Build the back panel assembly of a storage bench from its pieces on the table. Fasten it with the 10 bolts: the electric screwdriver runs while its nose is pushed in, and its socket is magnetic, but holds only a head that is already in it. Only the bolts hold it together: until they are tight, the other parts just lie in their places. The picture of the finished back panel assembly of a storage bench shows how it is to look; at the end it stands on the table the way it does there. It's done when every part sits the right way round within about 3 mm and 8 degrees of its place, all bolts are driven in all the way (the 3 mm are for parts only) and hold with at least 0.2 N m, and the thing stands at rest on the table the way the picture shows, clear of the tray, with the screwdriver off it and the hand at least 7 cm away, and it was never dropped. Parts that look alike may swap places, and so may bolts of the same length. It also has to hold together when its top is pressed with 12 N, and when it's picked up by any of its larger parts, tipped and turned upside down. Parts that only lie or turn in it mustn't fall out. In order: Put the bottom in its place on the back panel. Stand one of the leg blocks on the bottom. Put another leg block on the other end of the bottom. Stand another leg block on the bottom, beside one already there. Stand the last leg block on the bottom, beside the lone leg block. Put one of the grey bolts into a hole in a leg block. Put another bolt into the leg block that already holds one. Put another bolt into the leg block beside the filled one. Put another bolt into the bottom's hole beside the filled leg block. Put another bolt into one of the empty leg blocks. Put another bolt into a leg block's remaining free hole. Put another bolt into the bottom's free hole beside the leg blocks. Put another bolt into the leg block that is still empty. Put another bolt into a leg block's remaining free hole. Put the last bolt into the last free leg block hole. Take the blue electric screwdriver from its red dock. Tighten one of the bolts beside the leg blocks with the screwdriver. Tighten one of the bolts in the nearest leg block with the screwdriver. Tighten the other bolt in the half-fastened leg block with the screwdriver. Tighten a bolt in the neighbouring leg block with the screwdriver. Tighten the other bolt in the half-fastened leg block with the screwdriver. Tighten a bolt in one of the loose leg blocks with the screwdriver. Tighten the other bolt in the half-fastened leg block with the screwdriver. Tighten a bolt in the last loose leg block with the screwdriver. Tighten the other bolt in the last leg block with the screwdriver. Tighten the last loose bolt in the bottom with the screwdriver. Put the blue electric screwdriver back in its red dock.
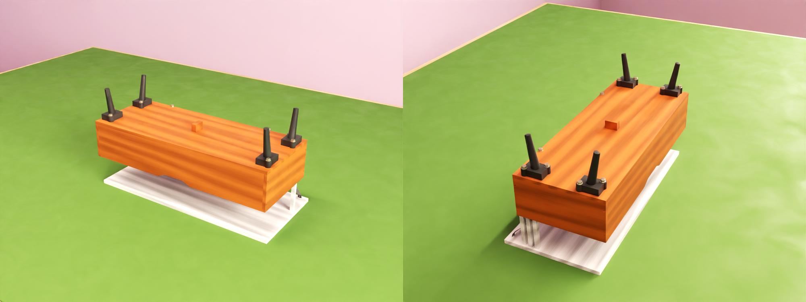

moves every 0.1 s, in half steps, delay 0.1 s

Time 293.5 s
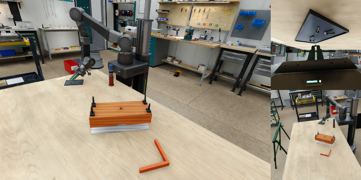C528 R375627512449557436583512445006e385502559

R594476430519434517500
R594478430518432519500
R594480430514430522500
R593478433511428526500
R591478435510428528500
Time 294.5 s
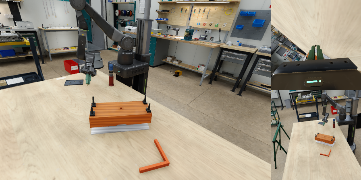C528 R420616479513565425561554558006e401485522

R576478451496430531500
R574478452494430532500
R572480453493430532500
R568482454491432533500
R567482457490432531500
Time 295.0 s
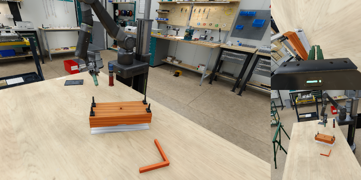C528 R442610464539571442488567573006e426474500

R568482458488432532500
R567484457486432531500
R568486458483432530500
R568484458481432530500
R568482458481434530500
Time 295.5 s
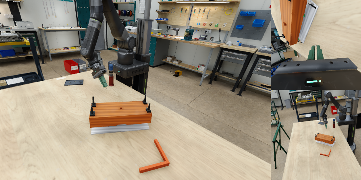C528 R459607453549577459434563541006e443469491

R568480454479434531500
R568480452479434529500
R567480450476434528500
R570478451476434528500
R572478451474434528500
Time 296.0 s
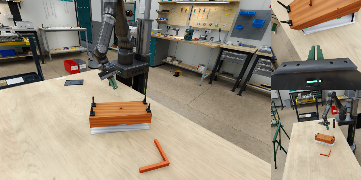C528 R479601438546585475412540472006e469465487

R571478449473434527500
R570478447473434527500
R569478445472436527500
R568482448473442525500
R557498458481456518500
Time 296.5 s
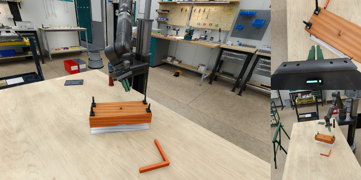C528 R499595423537590479441505419006e487464486

R540514471487472511500
R525526482
R514528493
R504518499
R498508501
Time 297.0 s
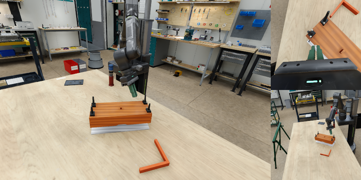C528 R506601418536591478451498413006e492469481

R497504503
R499504503
R499506503
R499506503
hold
